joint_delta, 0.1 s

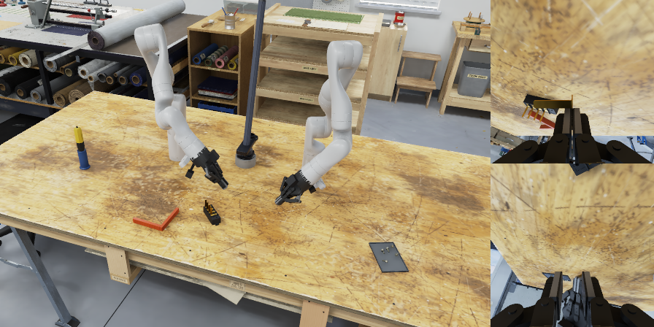R joints 9 32 -21 109 -55 33 -55, 440 45 181, 0 67 -74, -97 -19 -18, 19. L joints -22 28 3 133 -62 46 -54, 389 266 121, 18 -60 -78, 75 59 -29, 1. Camera 1671 512 1078, -81 -25 -53, -31 95 3

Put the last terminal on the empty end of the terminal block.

R500500500500500500501500 L547509481505411493386499
